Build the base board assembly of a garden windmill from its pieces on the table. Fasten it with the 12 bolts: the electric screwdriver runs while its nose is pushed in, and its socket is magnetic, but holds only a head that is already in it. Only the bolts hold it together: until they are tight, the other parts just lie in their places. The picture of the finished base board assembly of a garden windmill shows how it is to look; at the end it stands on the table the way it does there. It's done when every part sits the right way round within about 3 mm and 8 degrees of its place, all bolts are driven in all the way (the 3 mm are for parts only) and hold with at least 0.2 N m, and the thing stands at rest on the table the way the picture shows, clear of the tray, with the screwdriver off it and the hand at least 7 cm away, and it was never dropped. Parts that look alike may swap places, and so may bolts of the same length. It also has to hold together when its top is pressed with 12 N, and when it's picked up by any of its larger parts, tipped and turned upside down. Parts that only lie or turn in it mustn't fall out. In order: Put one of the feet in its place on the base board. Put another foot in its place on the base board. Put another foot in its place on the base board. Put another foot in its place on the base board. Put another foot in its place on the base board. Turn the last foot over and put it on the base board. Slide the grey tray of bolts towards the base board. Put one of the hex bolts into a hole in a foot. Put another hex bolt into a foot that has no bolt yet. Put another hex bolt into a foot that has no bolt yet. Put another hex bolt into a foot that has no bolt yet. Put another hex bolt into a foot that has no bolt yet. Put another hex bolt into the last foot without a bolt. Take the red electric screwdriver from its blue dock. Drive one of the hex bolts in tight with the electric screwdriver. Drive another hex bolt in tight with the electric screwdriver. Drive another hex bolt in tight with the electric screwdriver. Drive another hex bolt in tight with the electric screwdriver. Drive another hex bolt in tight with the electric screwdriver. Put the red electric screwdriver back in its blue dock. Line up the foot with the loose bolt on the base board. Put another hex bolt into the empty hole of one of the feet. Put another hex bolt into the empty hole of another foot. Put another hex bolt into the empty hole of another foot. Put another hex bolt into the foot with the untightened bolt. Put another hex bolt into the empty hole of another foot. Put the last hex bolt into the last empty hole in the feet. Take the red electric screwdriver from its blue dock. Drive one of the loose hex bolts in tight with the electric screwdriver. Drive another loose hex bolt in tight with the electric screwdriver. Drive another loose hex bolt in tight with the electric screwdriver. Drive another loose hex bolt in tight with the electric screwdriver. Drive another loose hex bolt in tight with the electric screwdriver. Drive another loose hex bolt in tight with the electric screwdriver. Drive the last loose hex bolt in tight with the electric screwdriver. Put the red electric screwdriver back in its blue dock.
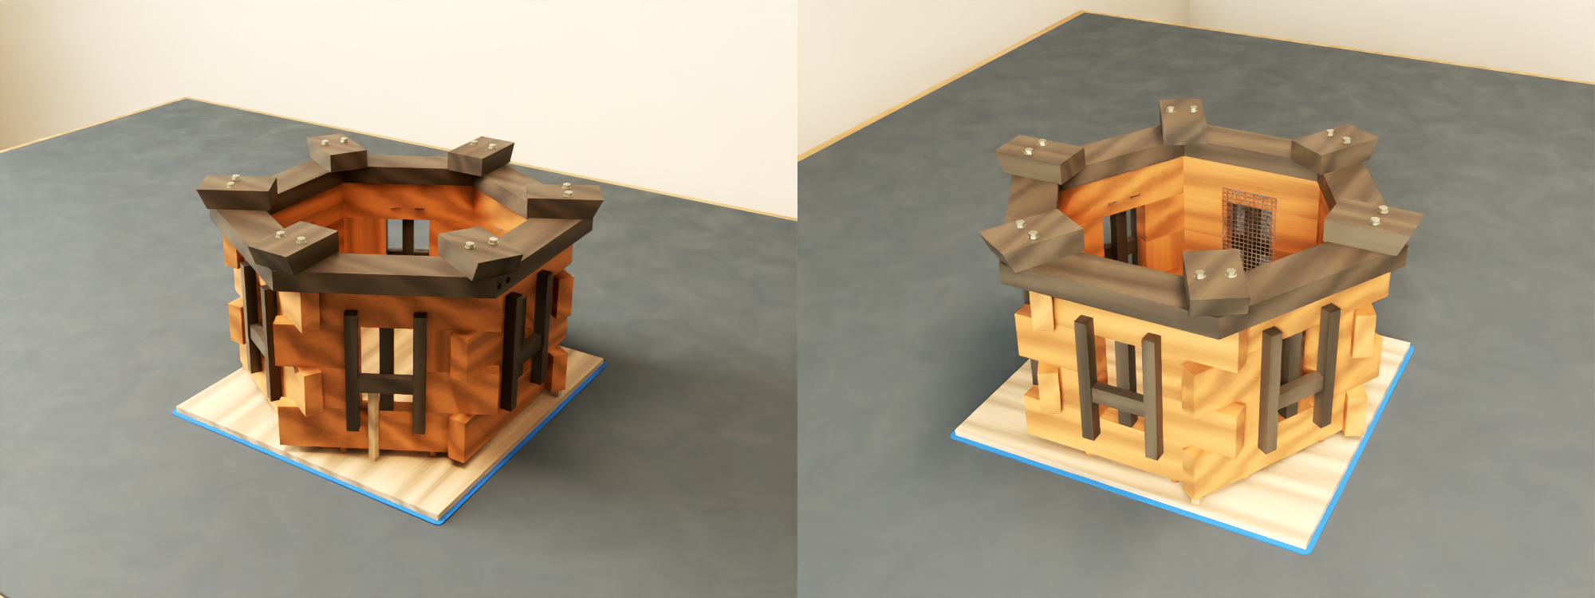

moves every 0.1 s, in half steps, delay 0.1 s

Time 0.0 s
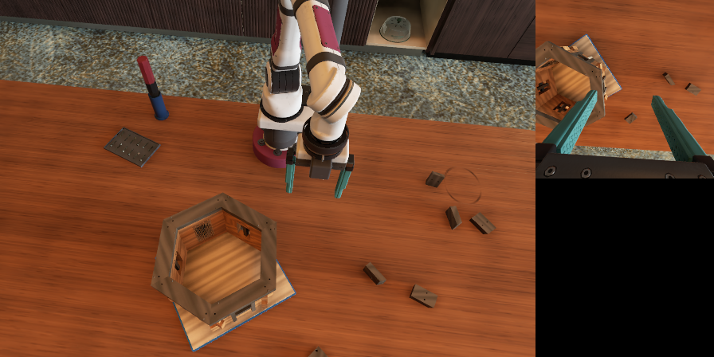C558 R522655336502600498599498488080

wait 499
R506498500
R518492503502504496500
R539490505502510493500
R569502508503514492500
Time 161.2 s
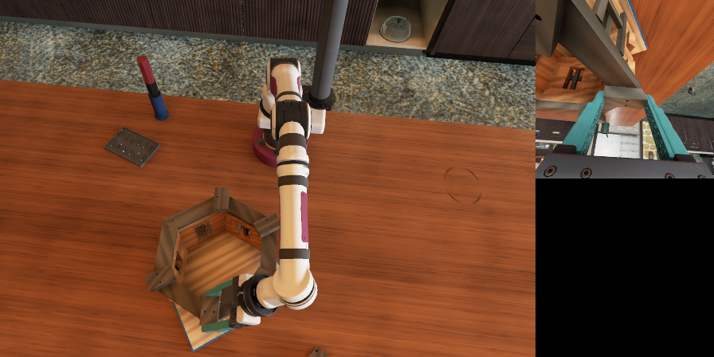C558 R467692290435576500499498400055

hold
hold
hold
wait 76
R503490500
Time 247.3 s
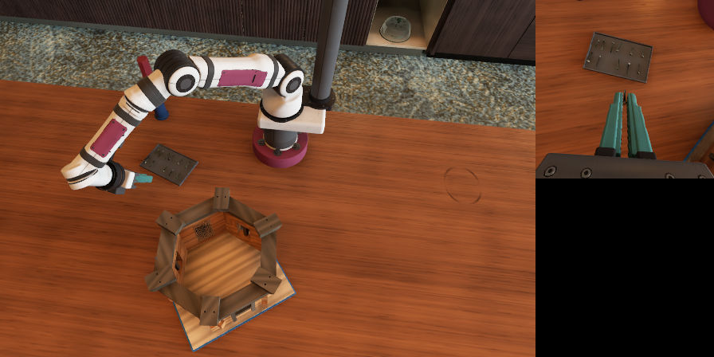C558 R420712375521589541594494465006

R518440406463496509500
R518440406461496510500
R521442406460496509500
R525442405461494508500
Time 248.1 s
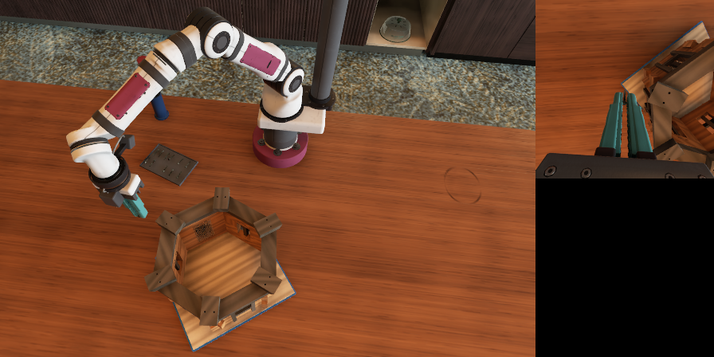C558 R430688338506600494597493475006

R540460403461494510500
R541468405461494510500
R541480410463496509500
R539494423464496508500
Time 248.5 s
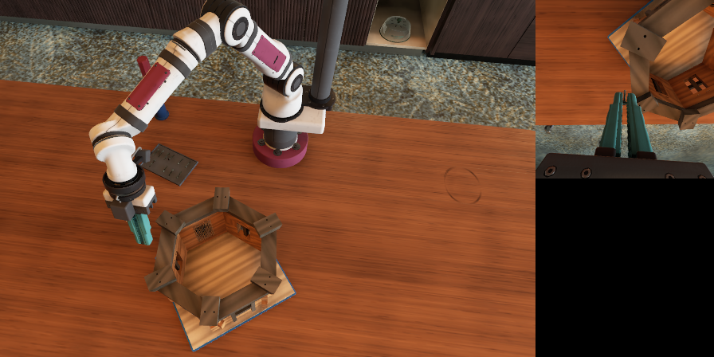C558 R438680318499595468598495481006

R529508442471496507500
R518518466478496506500
R507520483487498503500
R503518495493498501500
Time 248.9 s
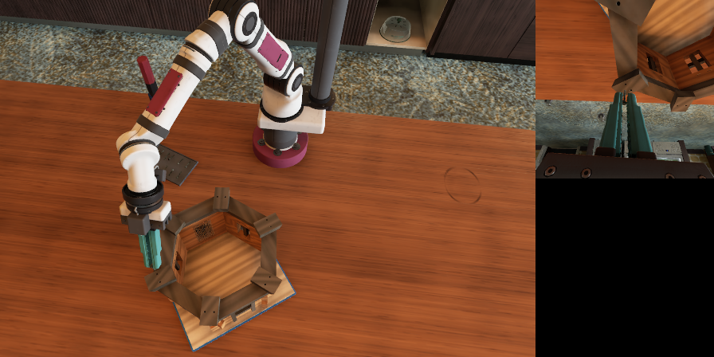C558 R443681308496587451599496484006

R500514497
R500510500
R500504500
hold
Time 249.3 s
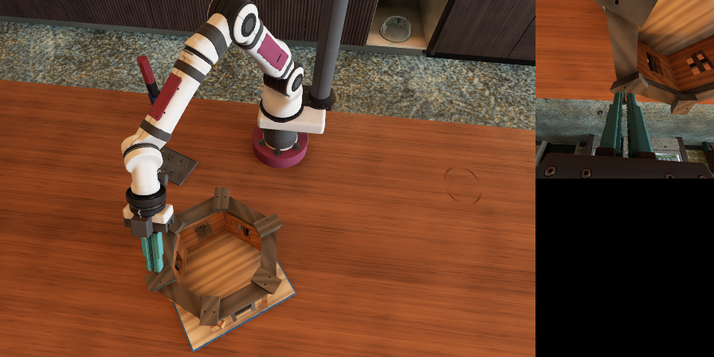C558 R443684308496586449599496485006

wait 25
R500502500
hold
R499504499
hold
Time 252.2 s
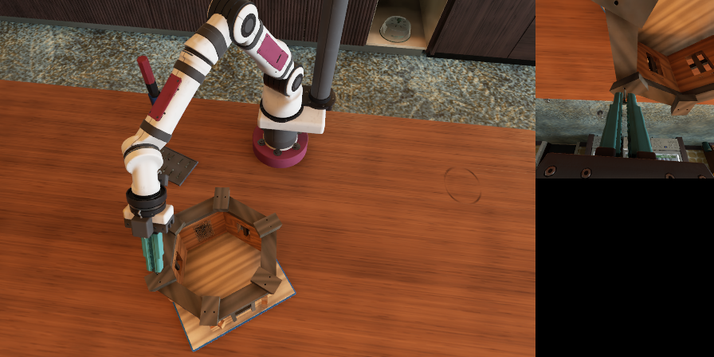C558 R443684307496586449599496485006

R500502500
R500502500
R500502500
R500502500
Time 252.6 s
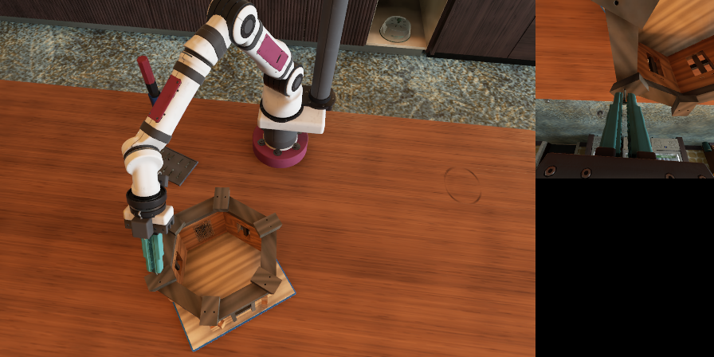C558 R443685307496586449599496485006

R500502500
R500504500
hold
hold
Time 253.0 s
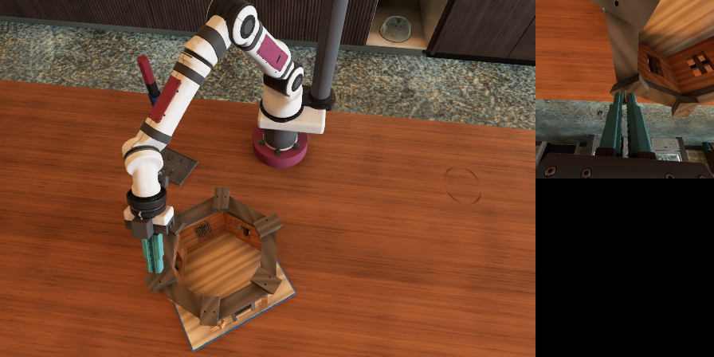C558 R443685307496586449599496484006

hold
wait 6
R500504500
R500508500
R500510500
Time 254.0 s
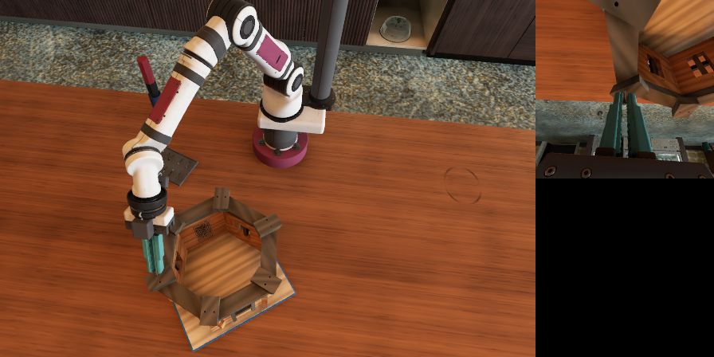C558 R443686307496586449599496485006

R500508500
R500508500
R500506500500500500515
R500504500500500500506
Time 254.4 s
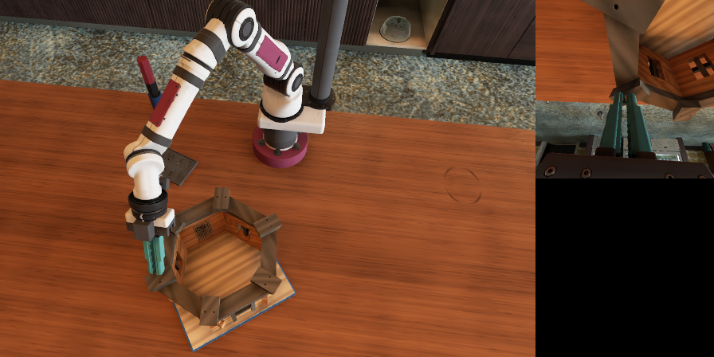C558 R443688307496586449599496485006

hold
hold
hold
hold
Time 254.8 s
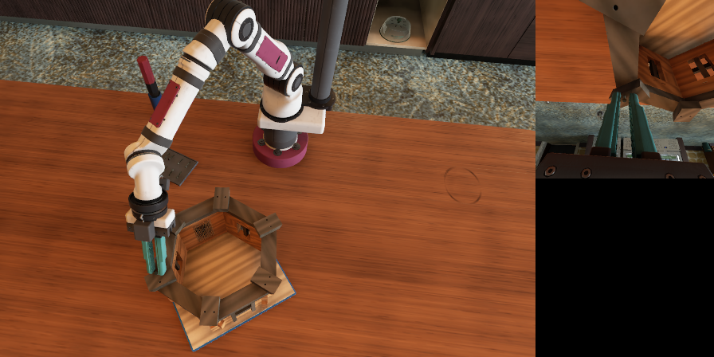C558 R443688307496586449599496485012

hold
hold
hold
hold
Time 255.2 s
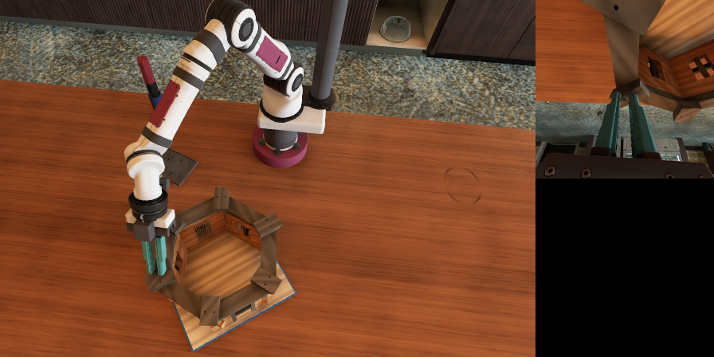C558 R443688307496586449599496485012

hold
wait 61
R500488500
R500474503
R496468514509502498500
